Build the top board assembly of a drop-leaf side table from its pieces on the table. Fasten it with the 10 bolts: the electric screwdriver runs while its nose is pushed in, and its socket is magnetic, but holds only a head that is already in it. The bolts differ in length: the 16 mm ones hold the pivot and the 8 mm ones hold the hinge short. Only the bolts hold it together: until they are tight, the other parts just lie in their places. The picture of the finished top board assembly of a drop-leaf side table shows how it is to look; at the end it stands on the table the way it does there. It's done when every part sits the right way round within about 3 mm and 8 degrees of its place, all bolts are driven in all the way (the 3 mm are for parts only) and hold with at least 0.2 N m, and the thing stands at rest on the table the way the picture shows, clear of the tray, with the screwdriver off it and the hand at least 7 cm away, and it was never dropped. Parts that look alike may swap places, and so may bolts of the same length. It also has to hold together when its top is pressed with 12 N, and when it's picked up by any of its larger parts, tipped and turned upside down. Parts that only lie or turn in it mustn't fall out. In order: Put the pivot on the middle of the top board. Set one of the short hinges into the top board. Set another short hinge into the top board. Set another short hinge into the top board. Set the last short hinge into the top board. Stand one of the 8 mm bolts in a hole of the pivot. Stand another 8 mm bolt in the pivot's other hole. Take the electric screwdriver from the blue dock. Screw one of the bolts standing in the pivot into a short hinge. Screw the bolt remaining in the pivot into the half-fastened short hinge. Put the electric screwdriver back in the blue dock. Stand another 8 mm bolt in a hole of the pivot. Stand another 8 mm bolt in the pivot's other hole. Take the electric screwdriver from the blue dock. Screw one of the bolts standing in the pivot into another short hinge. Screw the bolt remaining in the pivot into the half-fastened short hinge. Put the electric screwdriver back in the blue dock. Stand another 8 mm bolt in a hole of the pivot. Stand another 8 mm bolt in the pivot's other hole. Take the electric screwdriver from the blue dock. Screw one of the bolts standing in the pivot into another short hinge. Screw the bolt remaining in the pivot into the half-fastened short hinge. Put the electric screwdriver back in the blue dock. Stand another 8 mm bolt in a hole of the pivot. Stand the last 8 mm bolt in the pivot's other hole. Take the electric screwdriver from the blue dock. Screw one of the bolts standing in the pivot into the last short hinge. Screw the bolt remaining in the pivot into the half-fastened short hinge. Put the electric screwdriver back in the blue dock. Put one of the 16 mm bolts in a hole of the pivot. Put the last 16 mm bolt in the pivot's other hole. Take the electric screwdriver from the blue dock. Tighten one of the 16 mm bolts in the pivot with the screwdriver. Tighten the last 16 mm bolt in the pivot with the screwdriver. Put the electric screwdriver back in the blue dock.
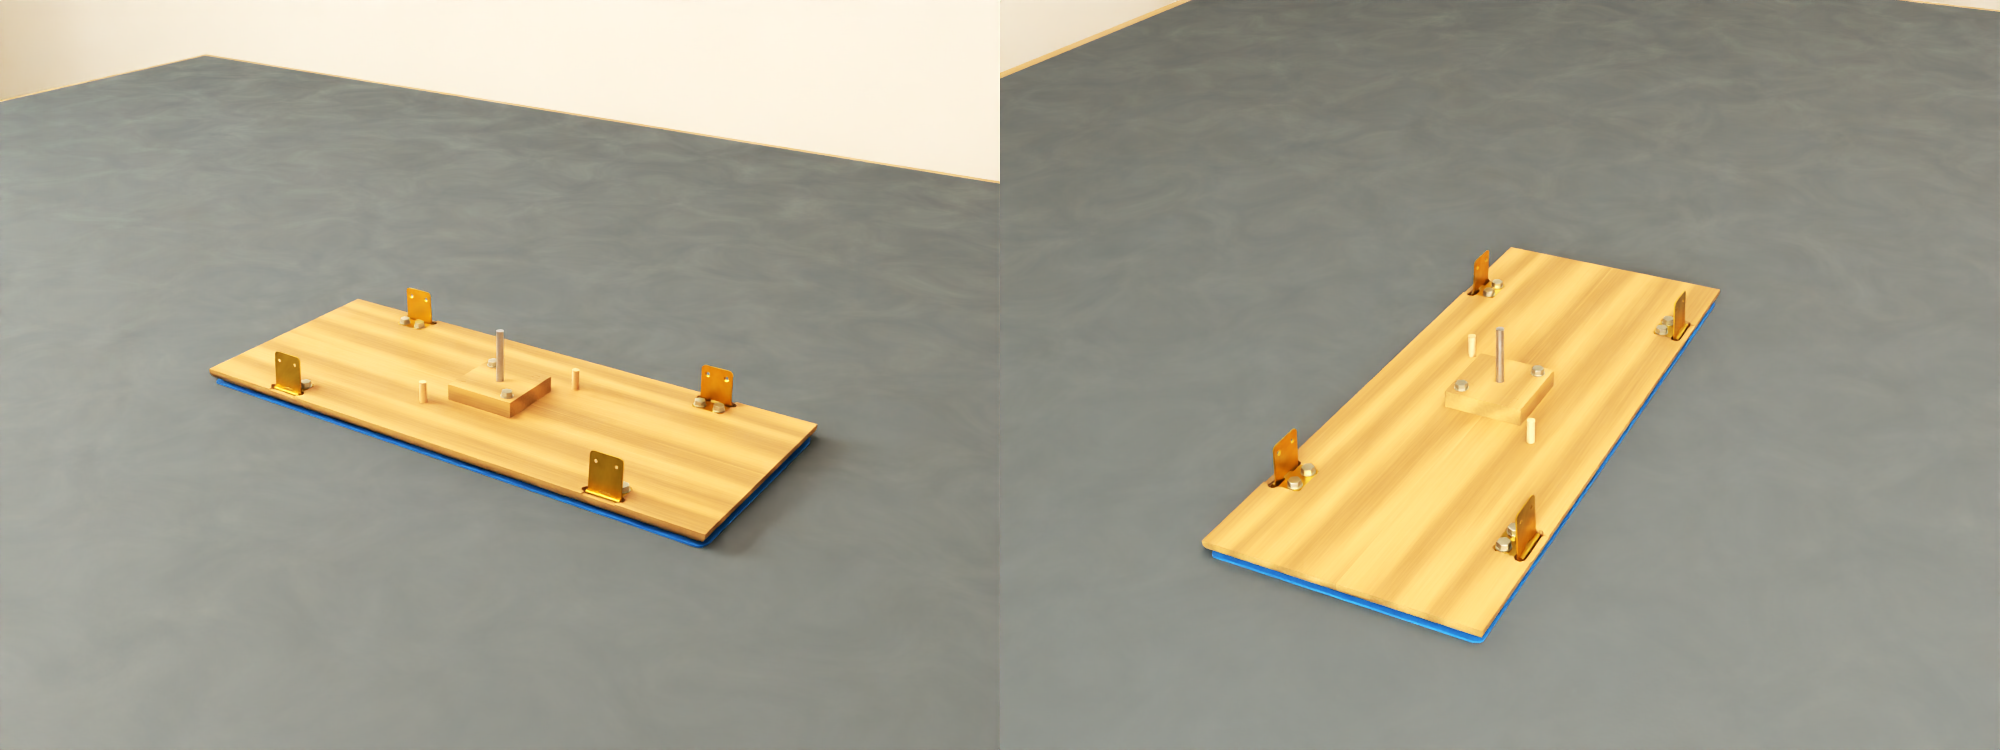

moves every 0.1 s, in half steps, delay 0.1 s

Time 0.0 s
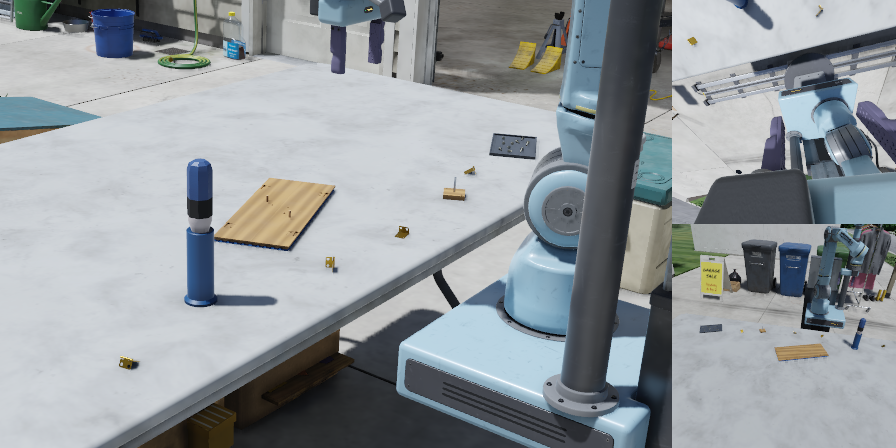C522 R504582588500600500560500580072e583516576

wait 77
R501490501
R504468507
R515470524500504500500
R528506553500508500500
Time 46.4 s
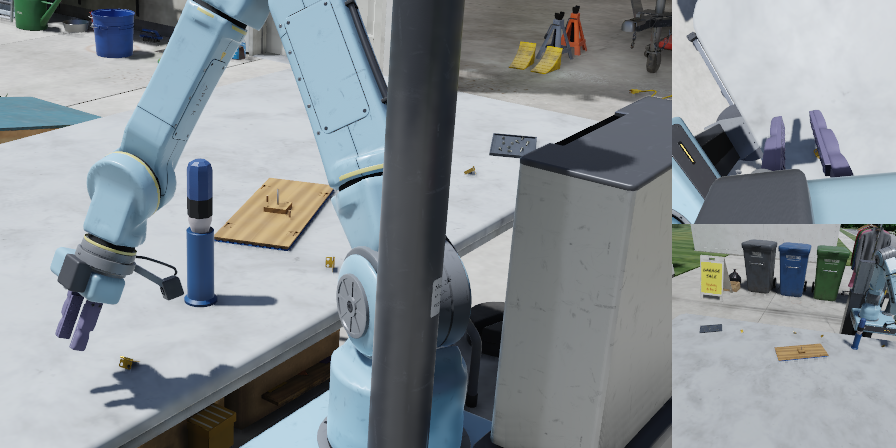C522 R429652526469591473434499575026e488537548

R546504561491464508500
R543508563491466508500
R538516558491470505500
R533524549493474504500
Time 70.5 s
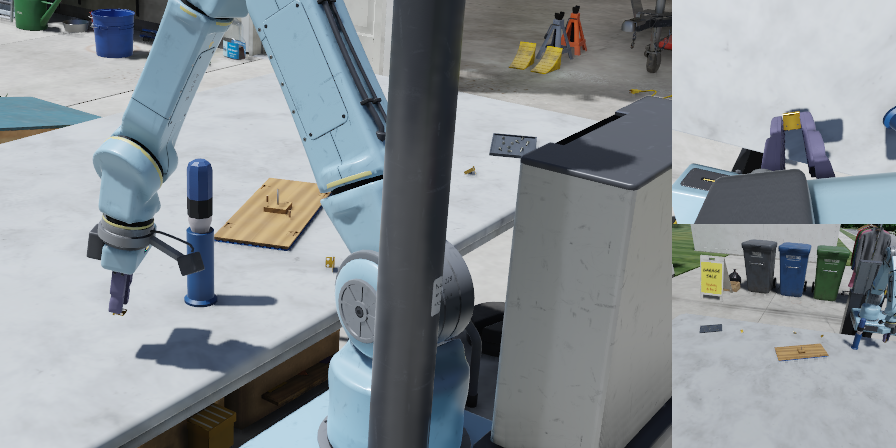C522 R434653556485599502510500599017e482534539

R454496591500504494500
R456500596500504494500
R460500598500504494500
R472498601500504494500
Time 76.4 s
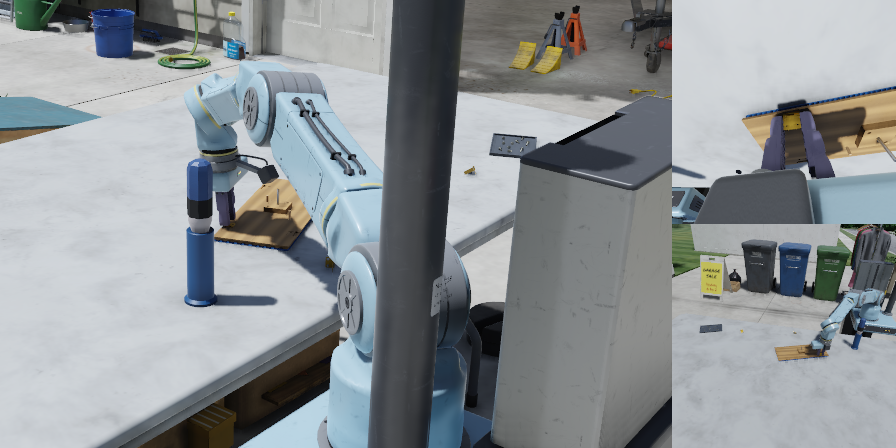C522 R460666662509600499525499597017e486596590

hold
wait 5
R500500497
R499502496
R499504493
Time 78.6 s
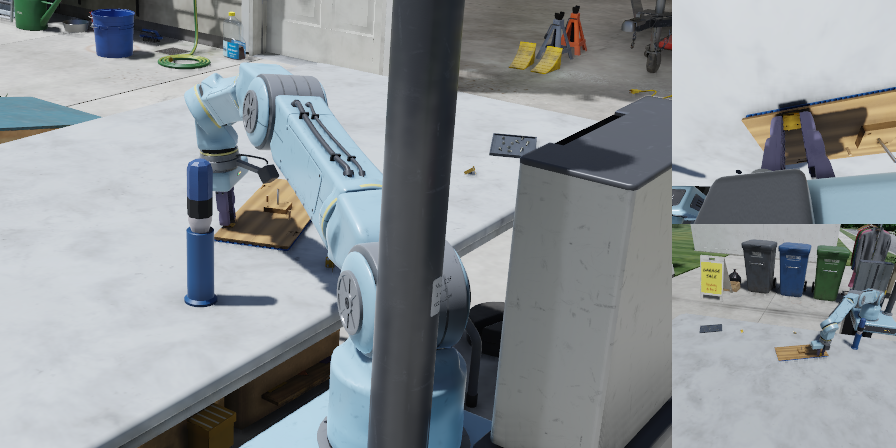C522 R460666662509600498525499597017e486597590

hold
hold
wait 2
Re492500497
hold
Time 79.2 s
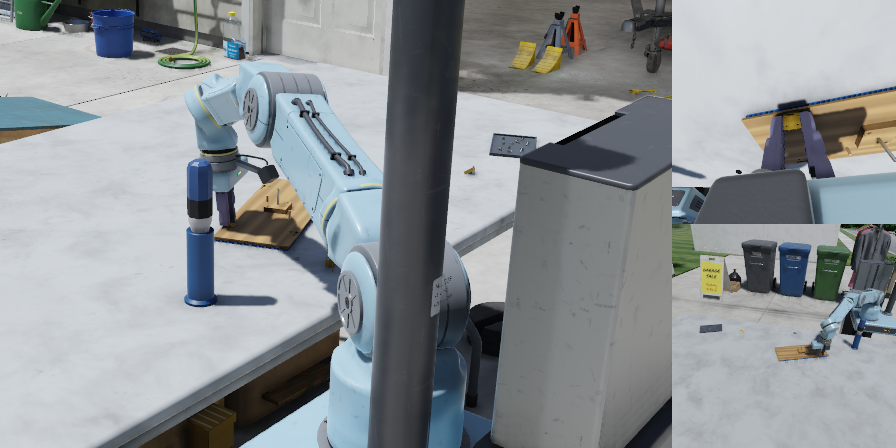C522 R460666662509600499525499597017e486596590

hold
R503506500500500500515
R503506500500500500507
hold
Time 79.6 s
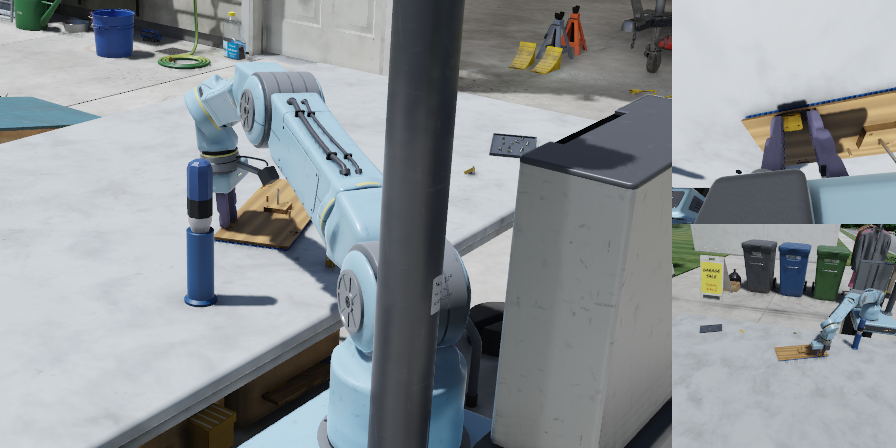C522 R460667662509600499525499597029e485596589

hold
R500498500
R500498497
hold
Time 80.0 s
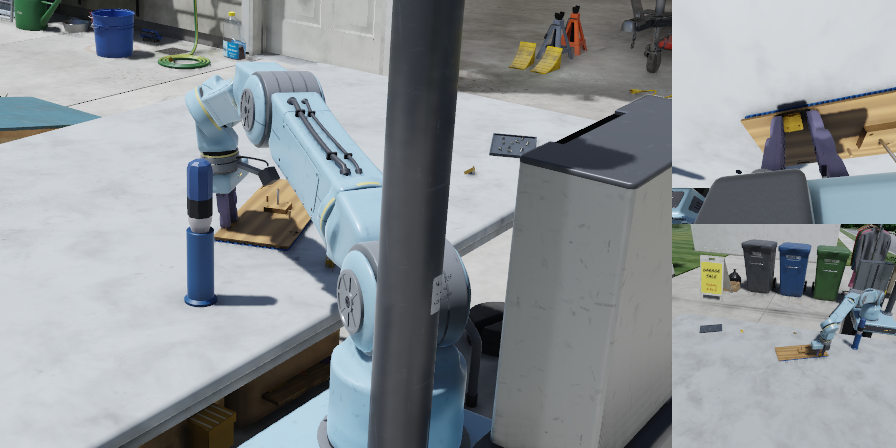C522 R460667662509600499525499597024e485596589

R499494499
R499486499
R499476499
R500472500
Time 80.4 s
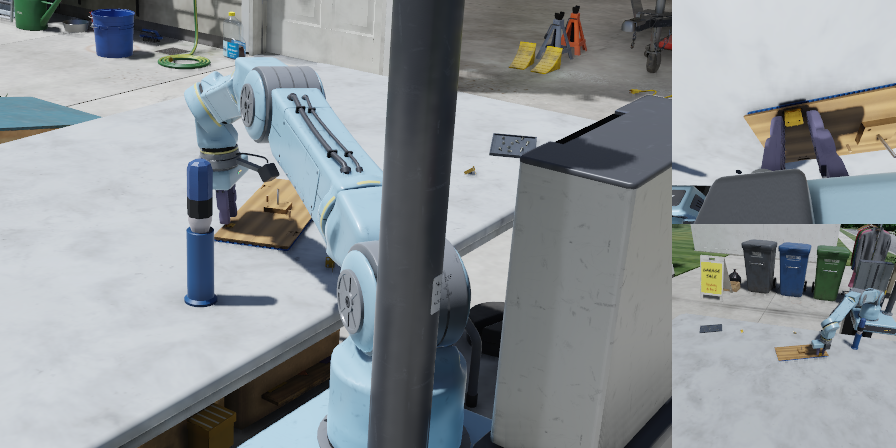C522 R460664661509600499525499597024e485593589

R500472500
R501474499
R501484499
R500496500
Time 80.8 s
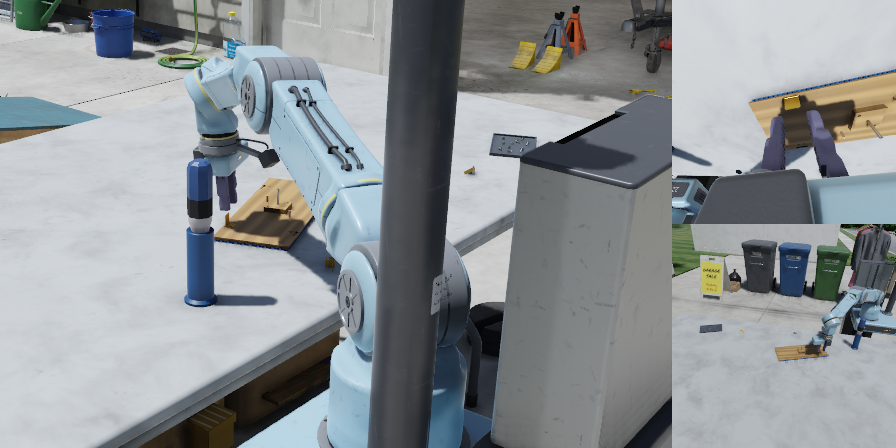C522 R460659661509600499525499597024e485591588

hold
hold
hold
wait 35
R501486499
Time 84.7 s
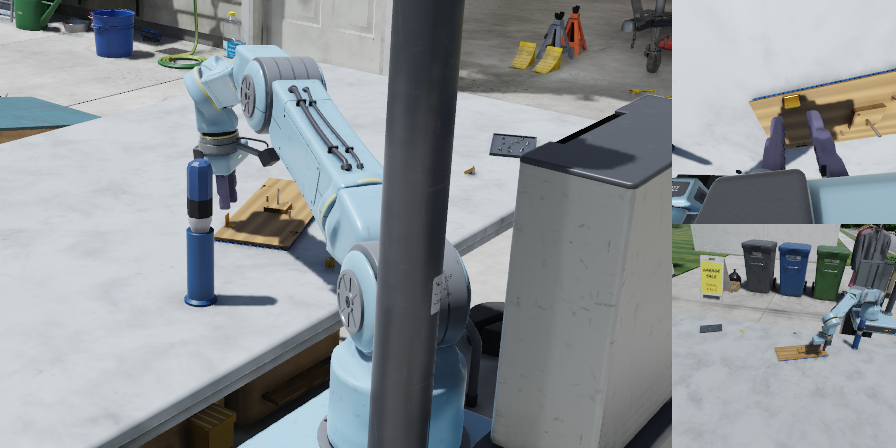C522 R460659661509600499525499597024e485590588

R503464497
R515462486500504500500
R532478470500506500500
R544492459500508503500
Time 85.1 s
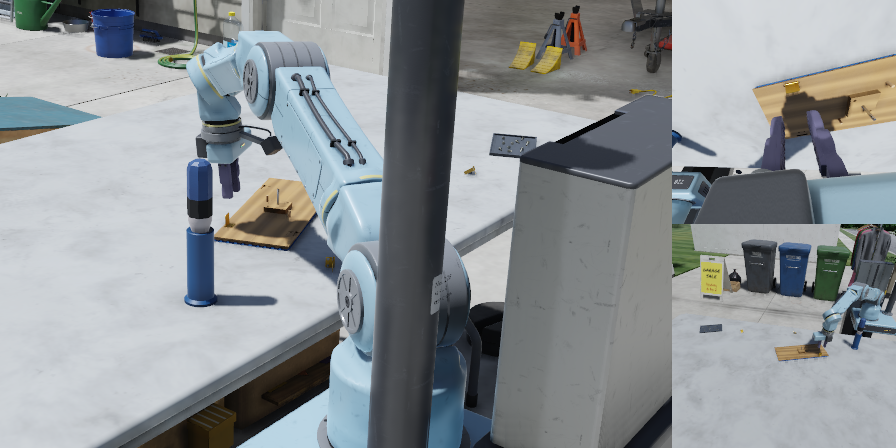C522 R462653659509600499527499596024e486585587

R551494452500510503500
R561496445500514503500
R564496442501518504500
R565500444501520504516
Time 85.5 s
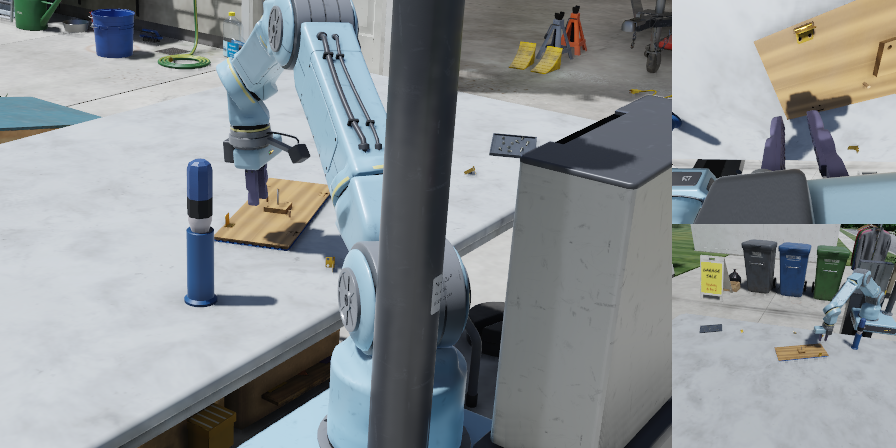C522 R474652648507600498535499594024e495567581

R567500442501520504500
R567498442501520504500
R568498444501518504500
R564500448503516503500
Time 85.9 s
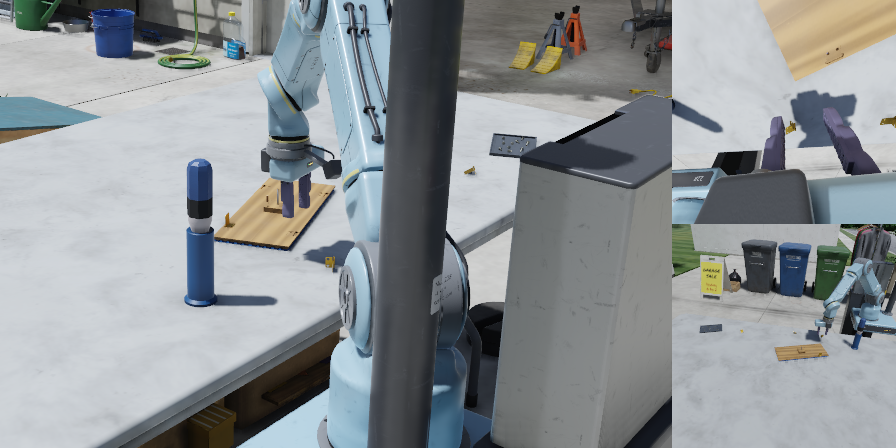C522 R491652634502600499550499586040e506551572

R558502454501514501500
R555500456501512501500
R549502462501508501500
R539506466500506503500
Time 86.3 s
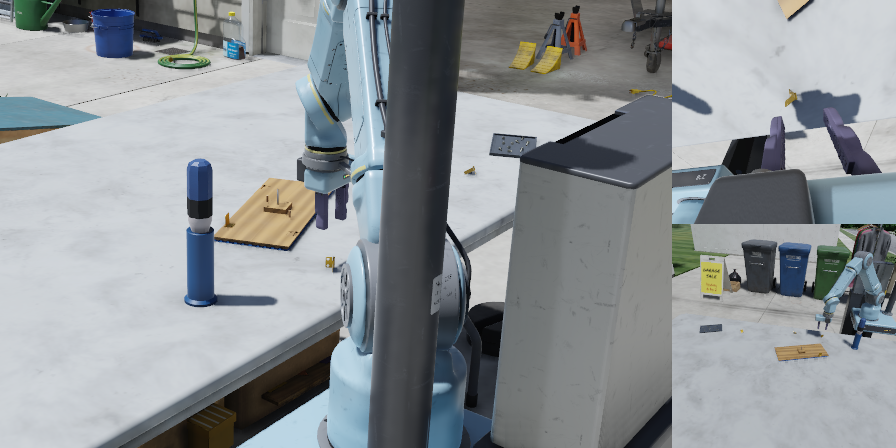C522 R502652626501600501558499582040e511545568

R525514477499504501500
R512518486500504500500
R503514494
hold
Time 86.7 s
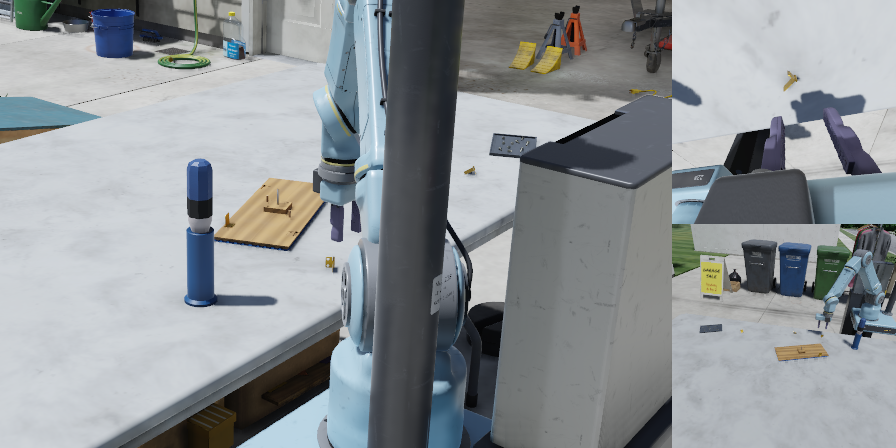C522 R506655621500600501560499580040e515544567

hold
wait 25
R500496500
R499484501
R499472501
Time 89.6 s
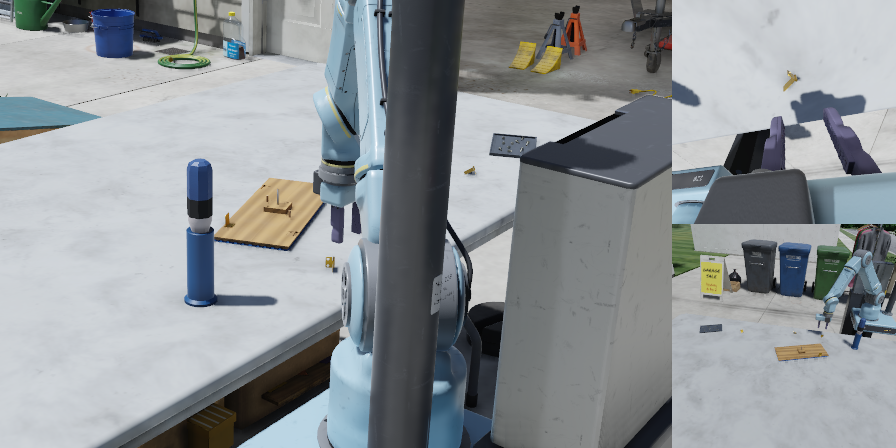C522 R506655621500600501560499580040e514544567

R499472501
R500478500
hold
R500496500
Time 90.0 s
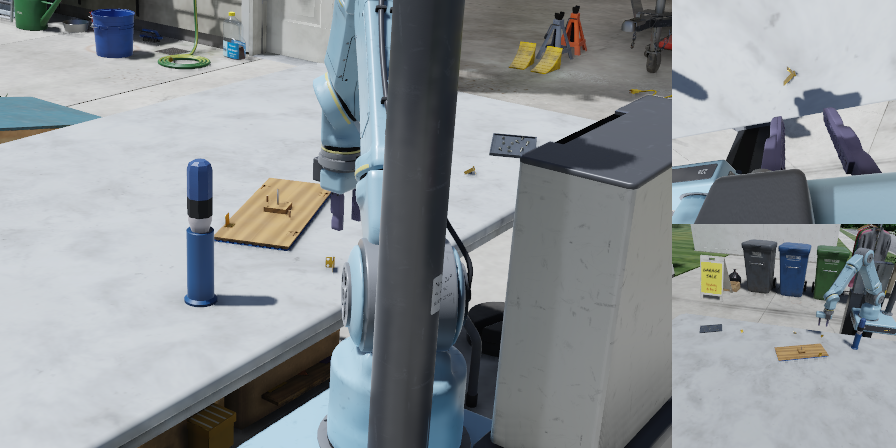C522 R506650621500600501560499580040e515541564

hold
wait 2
B500499500
B501493500
B501484500
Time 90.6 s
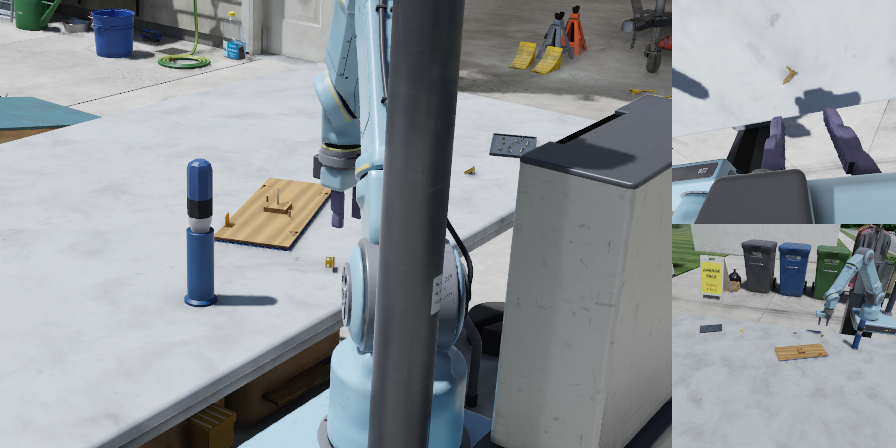C522 R506649622500600501560499580040e515541564

B500475500
R503500500 B500466500
B500457500
B500451500
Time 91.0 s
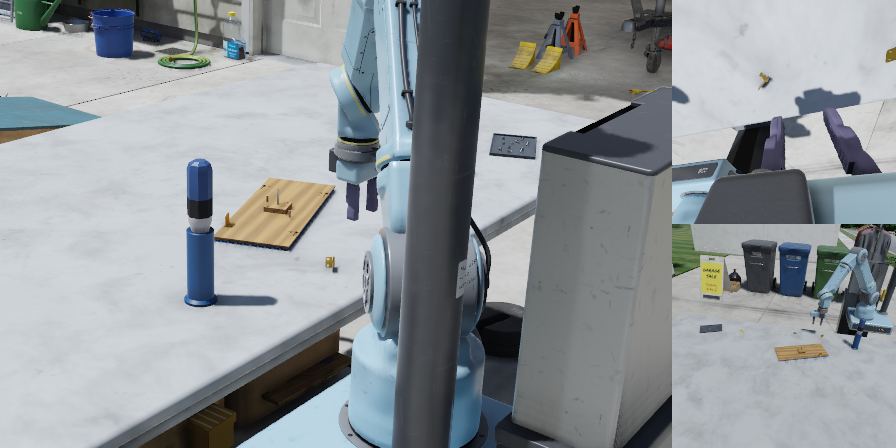C522 R515649633500600501560499580040e524541576

B500444501
B500440501
B501438500
B501435500
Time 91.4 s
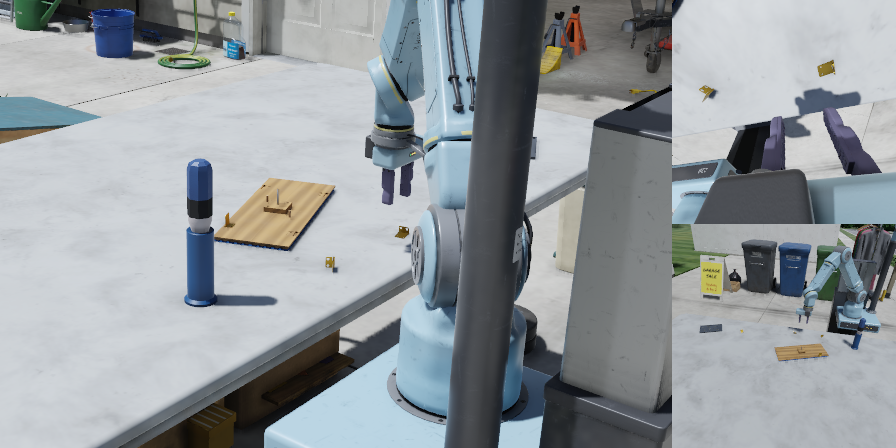C522 R531649654500600501560499580040e539541596

B500434500
B500434500
B500436500
B500440501
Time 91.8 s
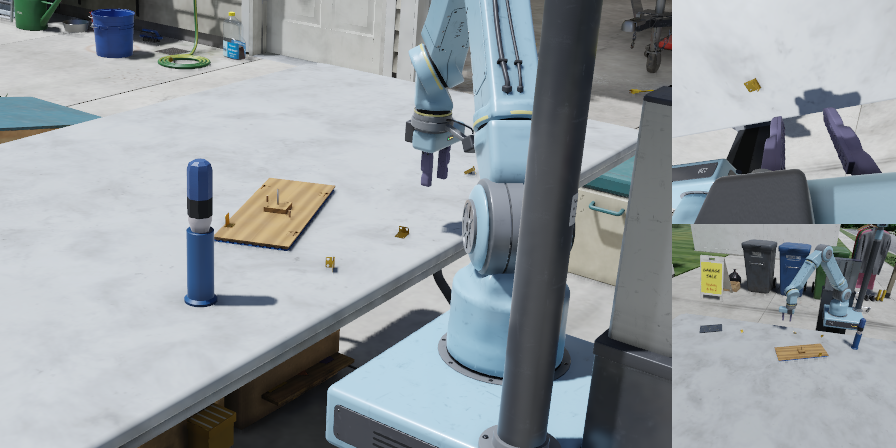C522 R548649677500600501560499580040e556541619

B500443501
B500448500
B501455500
B501463500
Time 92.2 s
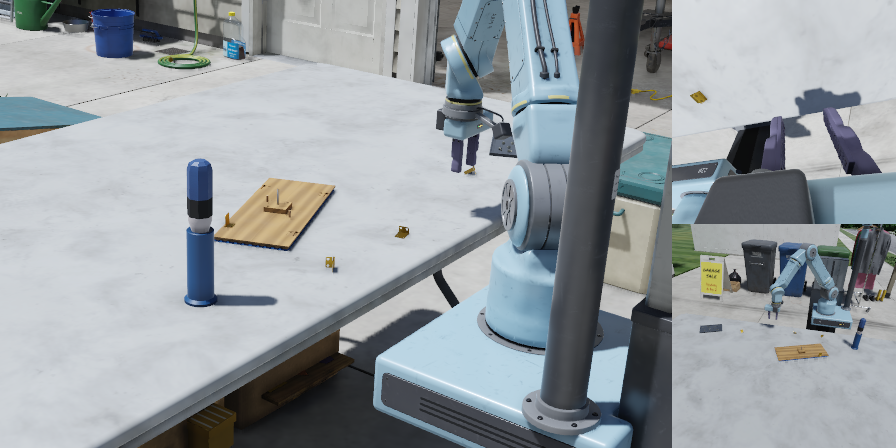C522 R561649696500600501560499580040e570541638

B499472500
B499480500
B501490500
hold
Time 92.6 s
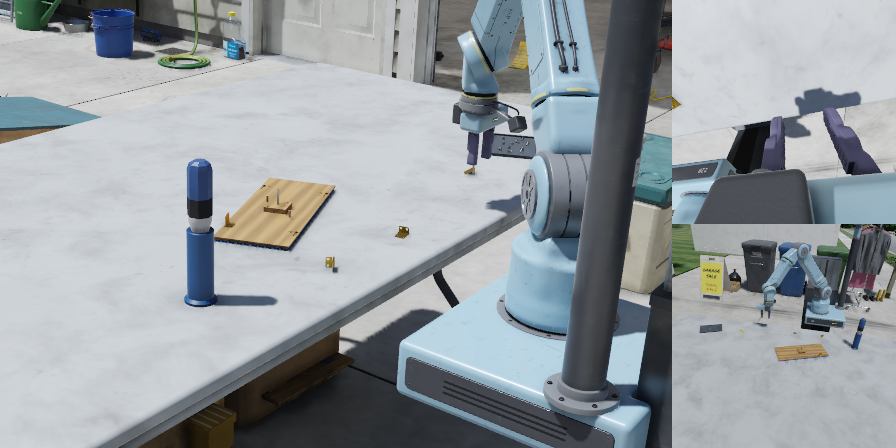C522 R567649703500600501560499580040e575541645

hold
hold
hold
hold
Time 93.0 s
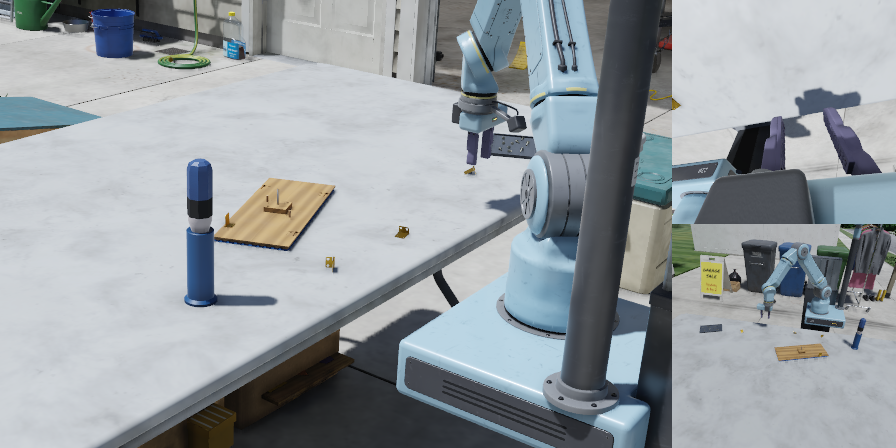C522 R567649703500600501560499580040e575541645

hold
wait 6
R490502487499494499500
R474502470496486496500
R460502452493476490500
